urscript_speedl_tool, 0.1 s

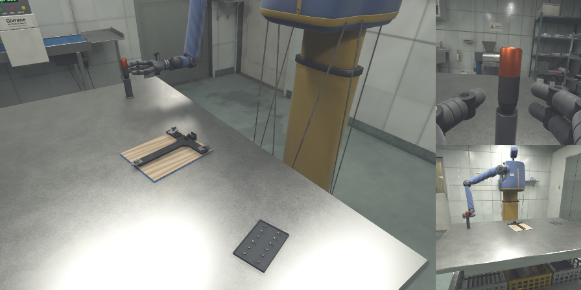R -467 519 1573, -85 0 -52, -52 0 85, 60, tips 0 -43 177, 15 40 178, -15 40 178. Base. Camera 669, 0 54 84, 100 0 0

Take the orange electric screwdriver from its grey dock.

speedl(in_tool([0.006, 0.003, 0.070, 0.00, 0.00, 0.00]), a=5)
rq_move(167)
set_thumb([0.000, 0.000, 0.000])
set_index([0.000, 0.000, 0.000])
set_middle([0.000, 0.000, 0.000])
set_base([0.000, 0.000, 0.00])
